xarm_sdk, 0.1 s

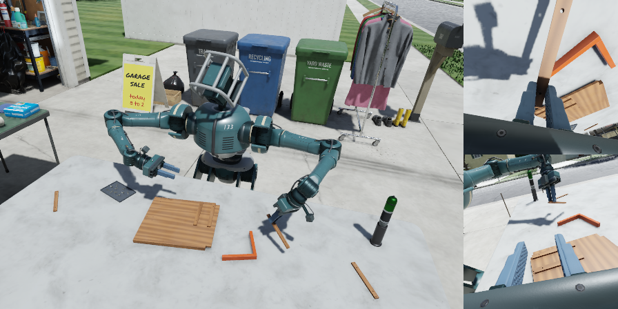R 377 -100 189, -1 98 -18, 100 1 2, 40. L 433 345 106, -1 -50 -87, 78 -55 31, 14. Base. Camera 1360 396 930, -83 -21 -51, -27 96 4
right.set_servo_cartesian([377.3, -99.6, 189.3, 174.6, -79.9, 95.9])
right.set_gripper_position(311)
left.set_servo_cartesian([433.0, 345.3, 105.7, 160.4, 23.0, 46.7])
left.set_gripper_position(110)
base.move(0.0, 0.0, 0.0)

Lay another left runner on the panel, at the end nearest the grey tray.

right.set_servo_cartesian([380.8, -83.9, 193.5, 164.1, -88.6, 105.8])
left.set_servo_cartesian([424.4, 291.0, 121.5, 156.0, 32.6, 49.7])
left.set_gripper_position(1)
base.move(-0.3, -0.1, 0.0)
